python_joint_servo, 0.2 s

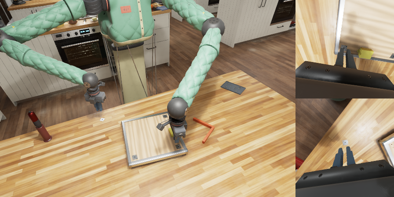R joints 61 74 -97 127 -120 67 92, 501 -386 90, 0 0 -100, 54 84 0, 12. L joints 78 10 -104 63 86 -70 -46, 903 -69 96, 0 0 -100, -98 19 0, 9. Torso joints 815. Base. Camera 1390 -357 821, -74 24 -63, 36 93 -7
right.servo_j([1.062, 1.296, -1.695, 2.209, -2.089, 1.176, 1.603])
right.gripper.move(0.012)
left.servo_j([1.360, 0.172, -1.816, 1.099, 1.501, -1.220, -0.799])
left.gripper.move(0.009)
torso.move(0.815)
base.move(0.000, 0.000, 0.000)

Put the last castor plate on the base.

right.servo_j([1.084, 1.285, -1.739, 2.191, -2.097, 1.152, 1.319])
left.servo_j([1.361, 0.172, -1.815, 1.100, 1.502, -1.221, -0.799])
torso.move(0.814)
